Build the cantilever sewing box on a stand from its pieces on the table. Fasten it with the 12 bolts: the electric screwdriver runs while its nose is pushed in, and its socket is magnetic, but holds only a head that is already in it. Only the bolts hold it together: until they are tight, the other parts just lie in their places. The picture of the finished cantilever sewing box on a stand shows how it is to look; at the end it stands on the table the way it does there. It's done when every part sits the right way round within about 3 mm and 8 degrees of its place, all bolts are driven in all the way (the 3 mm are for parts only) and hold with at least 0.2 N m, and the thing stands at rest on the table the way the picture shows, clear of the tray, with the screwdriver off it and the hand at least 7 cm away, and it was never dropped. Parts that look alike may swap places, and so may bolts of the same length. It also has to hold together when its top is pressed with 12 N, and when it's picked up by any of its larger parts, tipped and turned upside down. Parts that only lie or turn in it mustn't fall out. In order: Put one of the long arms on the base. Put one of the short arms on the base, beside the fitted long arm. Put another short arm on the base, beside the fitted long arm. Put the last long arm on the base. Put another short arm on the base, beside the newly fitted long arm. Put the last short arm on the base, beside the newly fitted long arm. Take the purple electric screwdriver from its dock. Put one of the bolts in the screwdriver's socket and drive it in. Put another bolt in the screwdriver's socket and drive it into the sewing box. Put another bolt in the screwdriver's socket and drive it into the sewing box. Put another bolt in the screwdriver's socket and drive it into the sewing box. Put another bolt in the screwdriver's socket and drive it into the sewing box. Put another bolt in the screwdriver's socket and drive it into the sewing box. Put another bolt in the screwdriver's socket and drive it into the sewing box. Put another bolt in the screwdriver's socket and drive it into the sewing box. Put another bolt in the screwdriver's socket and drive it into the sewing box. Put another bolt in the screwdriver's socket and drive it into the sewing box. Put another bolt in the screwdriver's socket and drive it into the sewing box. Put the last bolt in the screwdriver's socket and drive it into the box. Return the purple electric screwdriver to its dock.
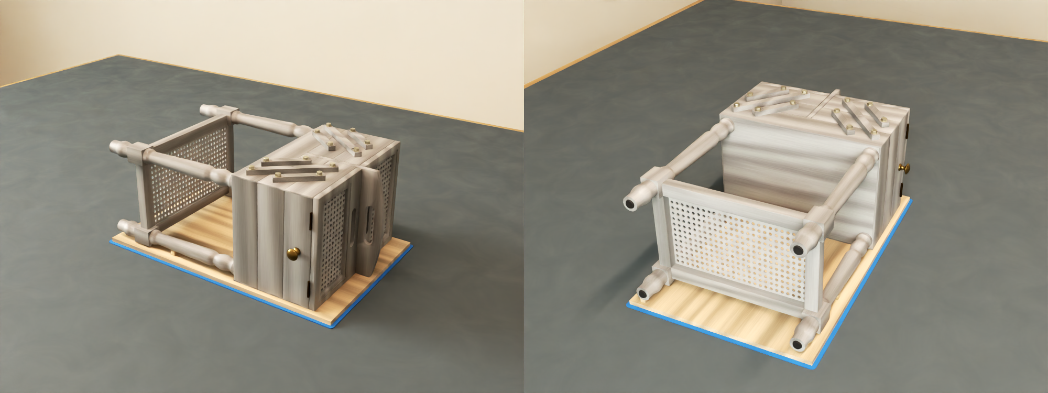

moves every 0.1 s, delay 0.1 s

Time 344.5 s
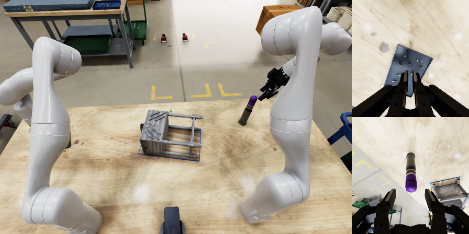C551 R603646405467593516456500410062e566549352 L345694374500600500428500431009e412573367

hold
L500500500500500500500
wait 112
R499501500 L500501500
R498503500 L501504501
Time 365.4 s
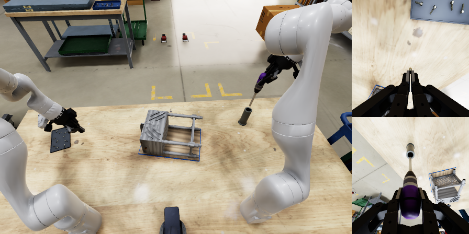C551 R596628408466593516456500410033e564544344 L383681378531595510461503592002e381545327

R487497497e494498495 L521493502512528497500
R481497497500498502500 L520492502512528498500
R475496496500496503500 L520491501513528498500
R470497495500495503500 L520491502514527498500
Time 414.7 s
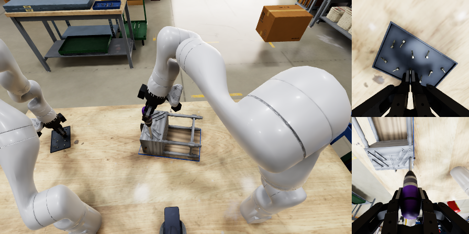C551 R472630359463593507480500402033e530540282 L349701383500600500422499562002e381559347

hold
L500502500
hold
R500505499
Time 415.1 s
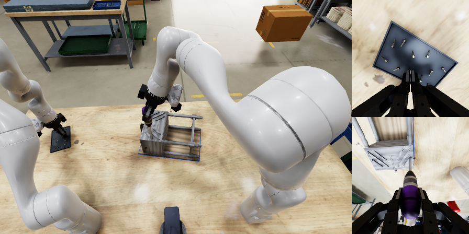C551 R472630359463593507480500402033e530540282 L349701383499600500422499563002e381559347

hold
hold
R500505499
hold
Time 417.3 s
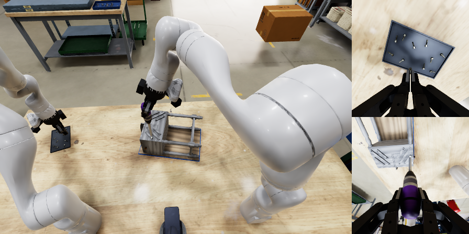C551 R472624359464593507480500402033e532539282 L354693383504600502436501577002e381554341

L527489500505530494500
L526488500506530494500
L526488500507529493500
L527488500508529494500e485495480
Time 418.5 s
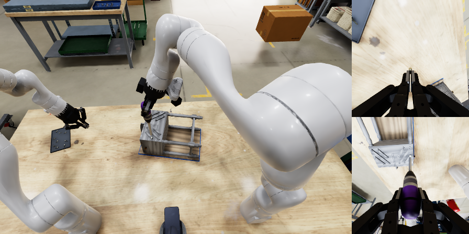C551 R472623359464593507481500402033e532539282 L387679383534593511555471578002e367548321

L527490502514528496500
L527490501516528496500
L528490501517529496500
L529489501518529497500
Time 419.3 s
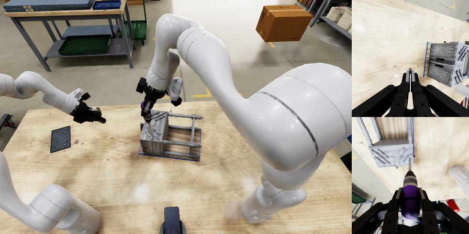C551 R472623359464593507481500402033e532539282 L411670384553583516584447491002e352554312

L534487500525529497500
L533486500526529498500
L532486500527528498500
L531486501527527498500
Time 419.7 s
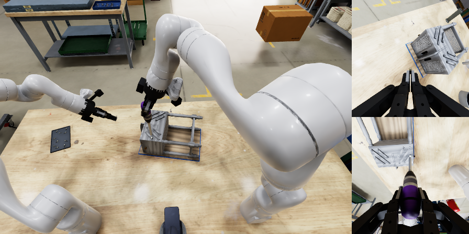C551 R472623359464593507481500402033e532539282 L426665384564575519567458439002e341563311

L532486502528526498500
L530487501526523499500
L526489499523519499500
L518492500517514499500
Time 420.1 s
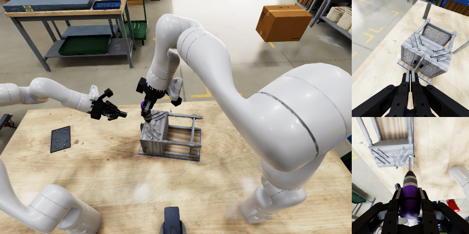C551 R472623359464593507480500402033e532539282 L439659385572566521536489407002e333575314

L512494499511509500500
R500499500 L506496500506505500500
hold
hold
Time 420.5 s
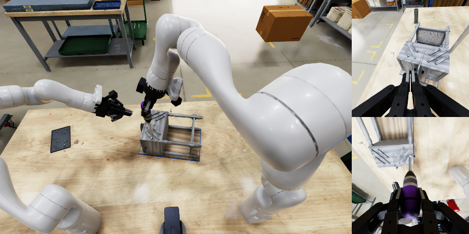C551 R472623359464593507480500402033e532539282 L445656385576562521522507403002e330580317

hold
hold
hold
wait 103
R499498504500499502500
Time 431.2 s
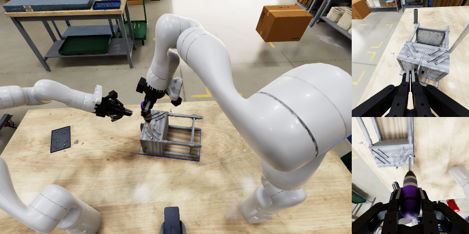C551 R472623359464593507480500402033e532539282 L445656385576561521521507403002e330580317

R498496508500498505500
R499492516500496509500
R500489522500493512500
R501486529500492515500e508496531
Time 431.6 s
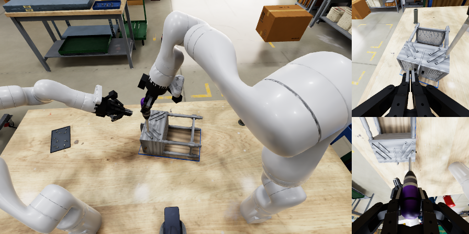C551 R471621364455589506485499401033e534538286 L445656385576561521522507403002e330580317

R500484531500492517500
R498485532501492518500
R497487533501492518500
R497491531501493516500
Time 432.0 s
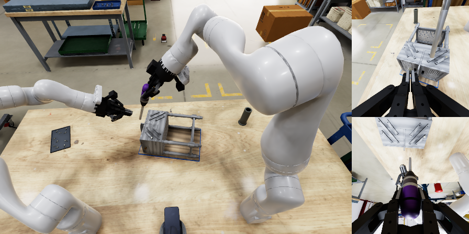C551 R471615377435576499498497400033e536537300 L445656385576561521522507403002e330580317

R497495526501495513500
R496500517501497509500
R496504508
R496504503
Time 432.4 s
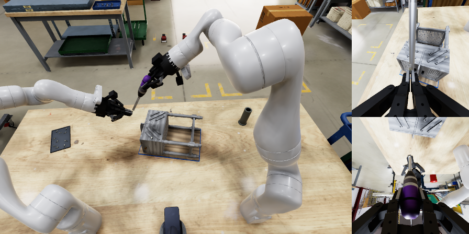C551 R469614386424565495505498400033e534541314 L445656385576561521521507403002e330580317

hold
hold
hold
hold
hold
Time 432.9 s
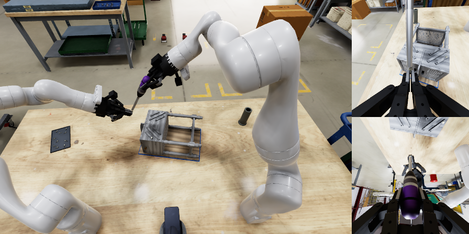C551 R469615386424565495505499400033e533541315 L445656385576561521521507403002e330580317

hold
R500500499500499501500
hold
R500500500500500500500
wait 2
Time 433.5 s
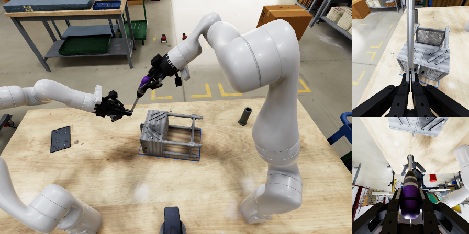C551 R469616386424565495506499400033e533542315 L445656385576561521521507403002e330580317

hold
hold
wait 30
R501502500
R502504500e496502500
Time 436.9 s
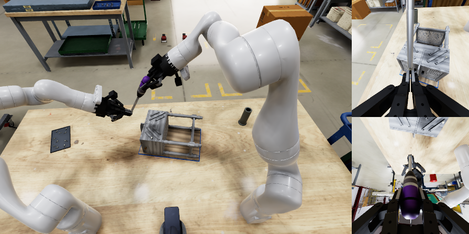C551 R469616386424565495506499400033e533541315 L445656385576561521521507403002e330580317

R502505500
R500504499
R499503500
R498503500
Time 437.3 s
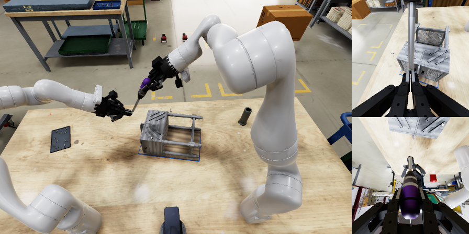C551 R469618386424565495506499400033e532542315 L445656385576561521521507403002e330580317

hold
L500499500
hold
hold
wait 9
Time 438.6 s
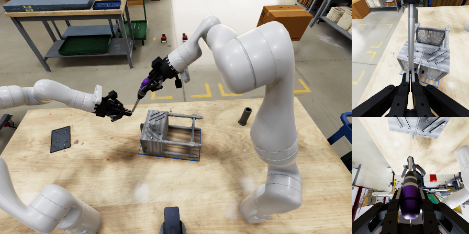C551 R469618386424565495505499400033e531542315 L444656385576562521521507403002e330580317

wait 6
R500500501
R501498502
R501497502
R500498501
R499499500
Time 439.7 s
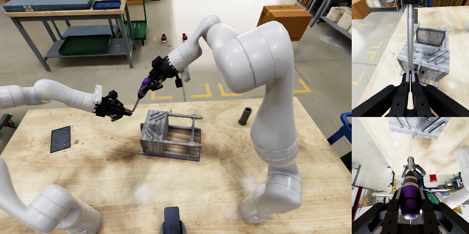C551 R469618387424565495506498400033e531542316 L445656385576561521521507403002e330580317

R499501500
R498502500
R498503500
hold
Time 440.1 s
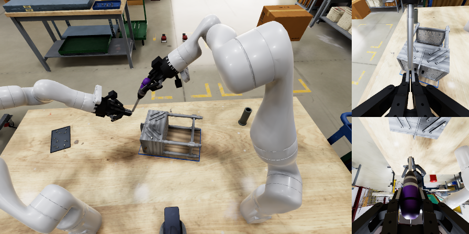C551 R469618387424565495506499400033e531542316 L444656385576561521522507403002e330580316

hold
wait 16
R499500500
R499498499
R499497499
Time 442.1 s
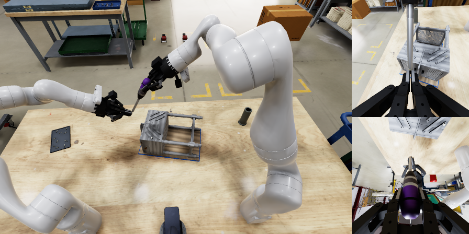C551 R469618387424565495506498400033e531543316 L444656385576562521522507403002e330580316

hold
R499500500
R499501501
R499501501
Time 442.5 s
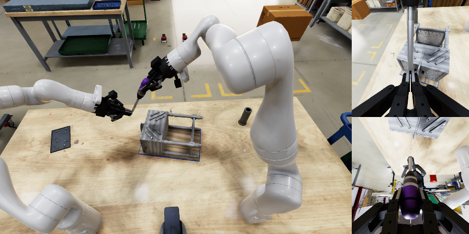C551 R468618386424565495506499400033e531542315 L444656385576561521521507403002e330580317

R498502501
hold
hold
hold
hold
R499501500
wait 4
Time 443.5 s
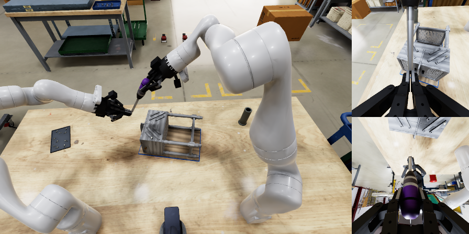C551 R468618387424565495506498400033e531543316 L444656385576562521522507403002e330580316

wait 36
L502499500500500500514
L502499500500500500506
hold
hold
hold
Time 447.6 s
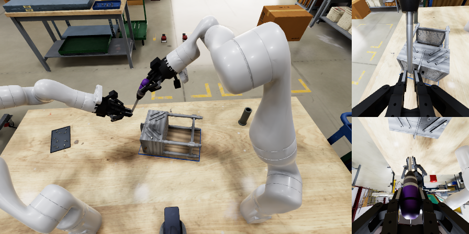C551 R467619386424565495506498400033e530543316 L445656385576562521522507403012e330580317

hold
hold
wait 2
L498499499
L495497499
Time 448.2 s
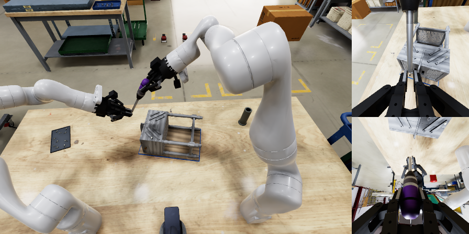C551 R467619387424565495506499400033e531543316 L445656385576562521522507403012e330580317

L491494499
L487492498
R501498499 L481493497499500502500e493501484
R502496498500501499500 L475496497498499503500
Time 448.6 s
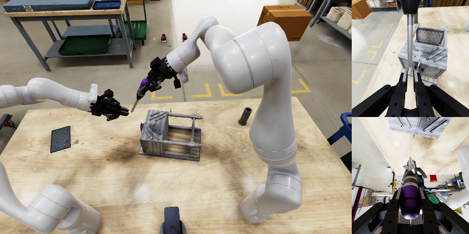C551 R468619387424565495505499400033e531543316 L440654384576562521522507403012e329580313

R502495494500502495500 L467503497496498506500
R501495487499504491500 L460510496495498508500
R499498481499506487500e495496467 L460514497495498508500
R497501477499508484500e484502461 L462515499495498508500
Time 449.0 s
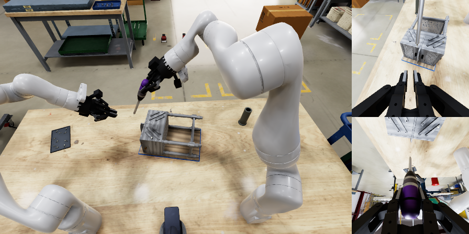C551 R468617383430571497501497400033e532541311 L425656383569569520524504403012e327577305

R494505474499508482500e474509458 L463515499494498509500
R493508472500509480500e464518457 L457515498494497510500
R493512472500509480500e461524461 L453516497494497511500
R494511478500508485500 L451518496494496512500
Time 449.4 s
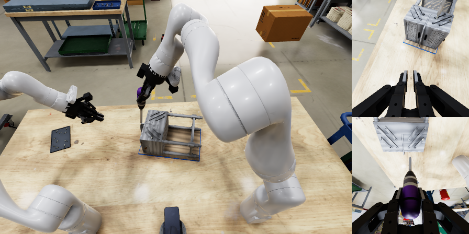C551 R466620372452588504487498401033e522544294 L408662382559579517527500404012e329574301

R497511487500505491500 L452519497494496512500
R499509495500502495500 L452518500494496511500
R499507498 L454518501494496511500
L455518501495496512500
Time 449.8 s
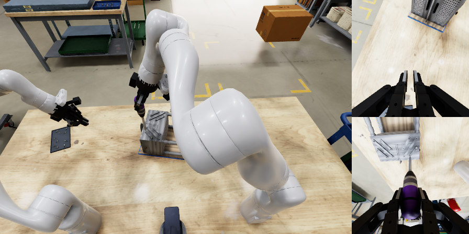C551 R465624367464593507481500402033e514550285 L387670381545588513533496406012e331570300

R500502500 L455519500495497512500
L454518498495496512500
L453518496495496512500
L453517498496496512500
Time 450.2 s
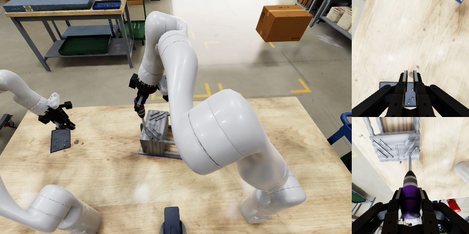C551 R465625367464593507481500402033e513551285 L368677380529595508540495408012e334568303

L453517500496496512500
L452517499496495512500e501503512
L454518499496495511500
L459519497496496510500
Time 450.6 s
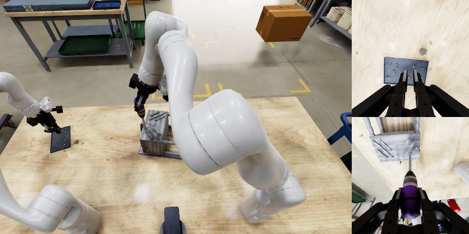C551 R465625367464593507481500402033e513551285 L347685380513599503546497411012e335568307

L467518497497497509500
L476517498498498507500
L485516499499499505500
L493511500
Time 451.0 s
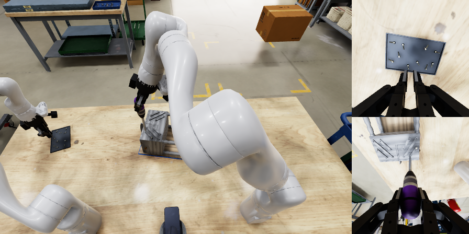C551 R465625367464593507481500402033e513551285 L334692379502600499550498413012e335570311

L497507500
hold
hold
hold
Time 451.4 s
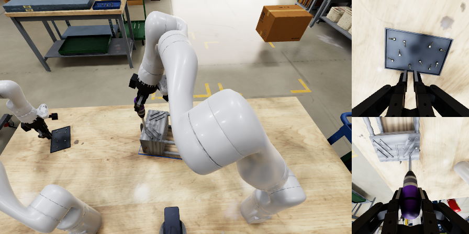C551 R465625367464593507481500402033e513551285 L333695379501600499550499413012e334572313

hold
hold
hold
hold
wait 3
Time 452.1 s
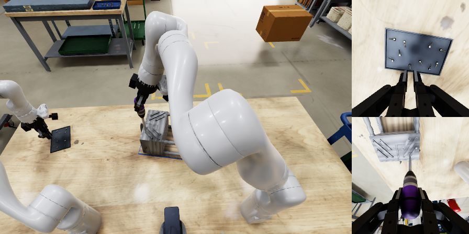C551 R465625367464593507481500402033e513551285 L333695379500600499550499413012e334572313

hold
hold
hold
hold
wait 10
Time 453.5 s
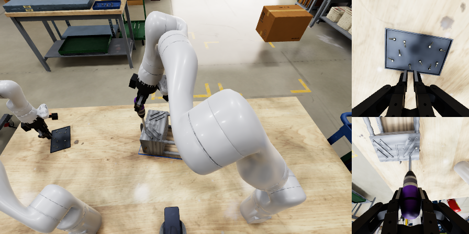C551 R465625367464593507481500402033e513551285 L333695379500600499550499413012e334572313

hold
hold
hold
hold
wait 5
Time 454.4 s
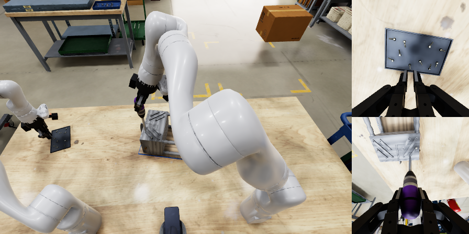C551 R465625367464593507481500402033e513551285 L333695379500600499550499413012e334572313

hold
hold
hold
hold
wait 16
